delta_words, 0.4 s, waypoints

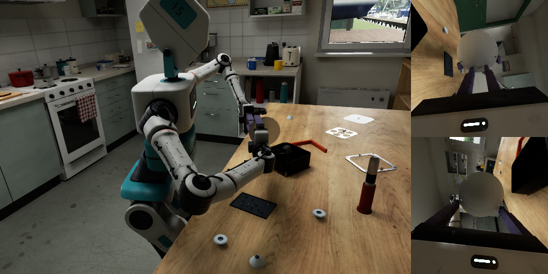R 190 440 1070, 7 0 100, 0 100 0, 120. L 178 442 1111, -1 -1 -100, -2 -100 1, 30. Base. Camera 650, -2 39 92, 100 5 0

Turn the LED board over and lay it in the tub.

R right 0 tipaway 0 close 10 L left 1 near 20 tipaway 0 B500500500
